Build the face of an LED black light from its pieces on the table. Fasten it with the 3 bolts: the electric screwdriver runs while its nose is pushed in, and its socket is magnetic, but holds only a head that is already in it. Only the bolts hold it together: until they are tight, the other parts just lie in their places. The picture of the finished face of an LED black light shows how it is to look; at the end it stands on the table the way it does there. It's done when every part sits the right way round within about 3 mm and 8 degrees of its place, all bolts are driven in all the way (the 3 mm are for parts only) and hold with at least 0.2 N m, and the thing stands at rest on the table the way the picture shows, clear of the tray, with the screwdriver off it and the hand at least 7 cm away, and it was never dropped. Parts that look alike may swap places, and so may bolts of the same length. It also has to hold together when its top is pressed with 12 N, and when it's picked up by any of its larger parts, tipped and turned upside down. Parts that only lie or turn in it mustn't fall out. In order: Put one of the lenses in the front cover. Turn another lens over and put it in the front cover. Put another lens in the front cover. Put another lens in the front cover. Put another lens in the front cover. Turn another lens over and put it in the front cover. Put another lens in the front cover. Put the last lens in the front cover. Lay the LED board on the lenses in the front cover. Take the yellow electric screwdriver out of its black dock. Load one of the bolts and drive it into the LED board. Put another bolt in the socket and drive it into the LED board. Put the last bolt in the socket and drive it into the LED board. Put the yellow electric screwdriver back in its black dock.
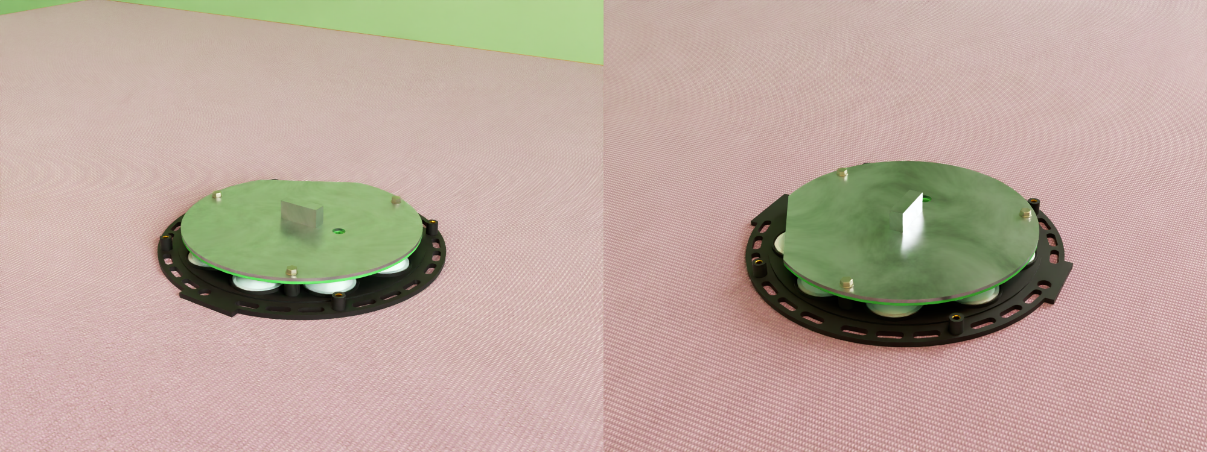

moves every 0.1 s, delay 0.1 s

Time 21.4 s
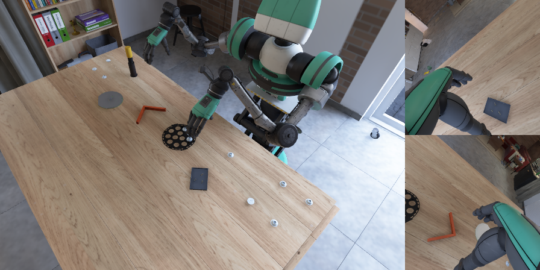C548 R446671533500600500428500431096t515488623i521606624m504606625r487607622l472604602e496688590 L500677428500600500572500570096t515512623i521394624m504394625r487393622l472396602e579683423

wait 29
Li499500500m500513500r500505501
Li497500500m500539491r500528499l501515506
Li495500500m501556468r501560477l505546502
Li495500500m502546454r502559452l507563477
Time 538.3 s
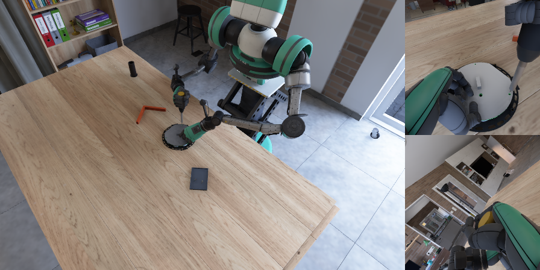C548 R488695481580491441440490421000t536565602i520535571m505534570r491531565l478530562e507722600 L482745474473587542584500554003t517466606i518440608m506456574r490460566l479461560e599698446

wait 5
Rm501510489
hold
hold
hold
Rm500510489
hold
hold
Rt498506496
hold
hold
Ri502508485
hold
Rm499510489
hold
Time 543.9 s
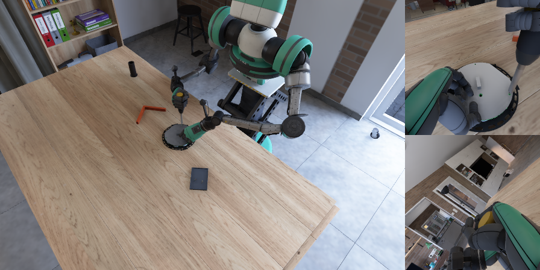C548 R487696482579487440439491421000t536564602i520535571m505534570r491531565l478530562e508722599 L482745474473587542584500554003t517466606i518440608m506456574r490460566l479461560e599698446

hold
hold
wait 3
R500500500
R500501500
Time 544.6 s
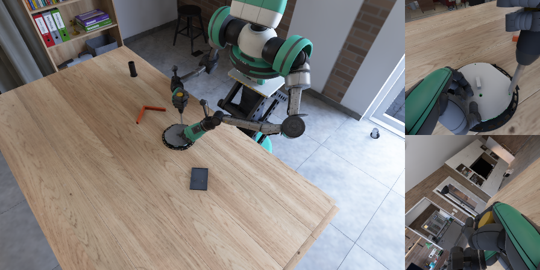C548 R487696482579487440439491421000t536564602i520535571m505534570r491531565l478530562e508722599 L482745474473587542584500554003t517466606i518440608m506456574r490460566l479461560e599698446

R500501500i502509485
R500501500m501510489
R501501500r498512487
R501501501
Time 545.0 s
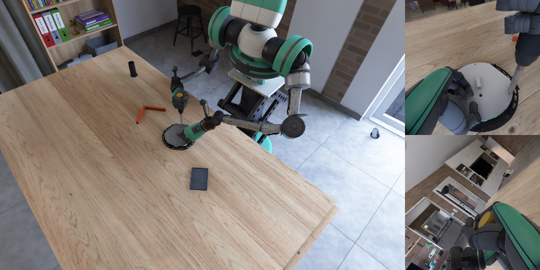C548 R487697482579487440439491421000t536564602i520535571m505534570r491531565l478530562e508722599 L482745474473587542584500554003t517466606i518440608m506456574r490460566l479461560e599698446

R501501501
R500502500
R500503500
R500499500m500510490
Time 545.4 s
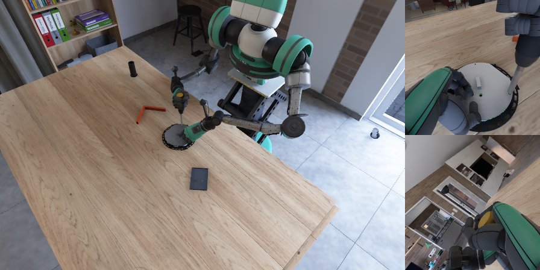C548 R487697482579488440439491421000t536564602i520535571m506534570r491531565l478530562e508722599 L482745474473587542584500554003t517466606i518440608m506456574r490460566l479461560e599698446

R500498500500500500500
Rl499511485
hold
hold
